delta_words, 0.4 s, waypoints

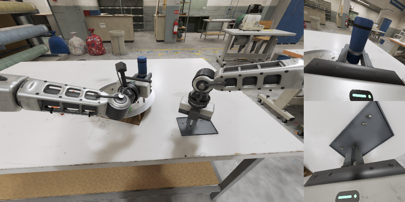R 158 384 325, 0 100 0, 91 0 -42, 8. L -29 219 451, 31 1 95, 95 -1 -31, 34. Base. Head -4 38. Camera 399, 0 62 79, 100 0 0

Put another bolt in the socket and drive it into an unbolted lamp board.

R left 1 down 1 close 8 L down 5 tipaway 0 close 34
